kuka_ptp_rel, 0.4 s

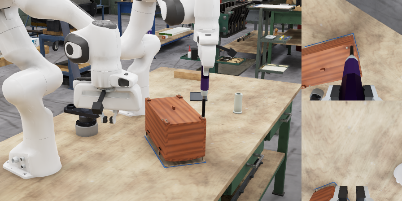R joints 4 -26 -18 149 -9 56 66, 440 -460 299, 0 0 -100, -96 -29 0, 11. L joints 23 16 17 94 -5 71 -112, 570 -28 362, 0 0 -100, 47 -88 0, 28. Camera 1131 -1455 757, -46 83 -32, 88 48 -1

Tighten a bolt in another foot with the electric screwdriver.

L: PTP_REL {A1 -0.01, A2 0.00, A3 -0.01, A4 0.23, A5 0.00, A6 -0.22, A7 0.00}
L: GRIP(17.6)
